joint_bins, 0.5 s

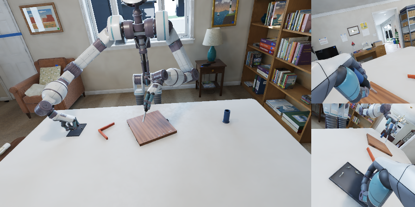R joints 36 53 -33 66 97 -85 -105, 566 -511 23, 1 1 -100, -13 99 1, 0, tips 24 50 133, 28 66 135, 8 56 79. L joints 7 28 -27 129 2 -54 45, 544 60 180, 36 -33 -87, -92 3 -39, 21, tips 23 -36 153, 34 -79 154, 10 -76 154. Torso joints 562. Base. Camera 1546 199 760, -87 -7 -49, -4 100 -9

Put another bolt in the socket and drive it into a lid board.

145 118 116 110 116 106 93 0 128 128 128 128 128 128 128 128 128 128 128 128 128 128 128 128 12 128 128 128 128 128 128 128 128 128 128 128 128 128
